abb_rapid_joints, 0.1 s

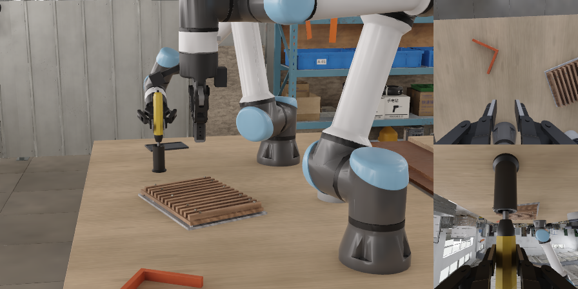R joints -40 11 119 70 44 -158, 475 -372 156, 1 94 -34, -100 0 -1, 30. L joints -19 -20 114 94 90 -21, 432 400 298, 0 -1 -100, -4 -100 1, 30. Camera 569 1569 539, -14 -96 -23, -99 15 0
T_ROB_R: MoveAbsJ [-40.4,11.2,119.4,69.8,43.9,-158.4], vmax, fine, tool0;
T_ROB_R: g_MoveTo 29.6;
T_ROB_L: MoveAbsJ [-18.6,-20.2,113.8,93.7,89.6,-20.9], vmax, fine, tool0;
T_ROB_L: g_MoveTo 29.8;

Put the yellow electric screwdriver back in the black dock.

T_ROB_R: MoveAbsJ [-40.4,11.6,120.1,71.4,43.9,-158.0], vmax, fine, tool0;
T_ROB_R: g_MoveTo 19.8;
